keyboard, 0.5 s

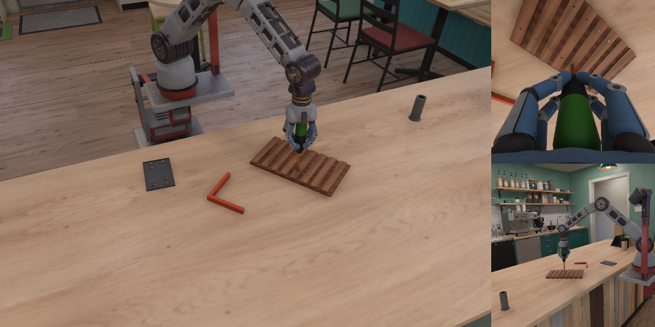R 172 780 999, 5 100 -2, 99 -5 10, 6, tips 20 -10 145, 18 13 146, -18 12 145, -18 -11 145. Base. Camera 928, 0 66 75, 100 0 0

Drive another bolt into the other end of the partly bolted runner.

> f1 x6
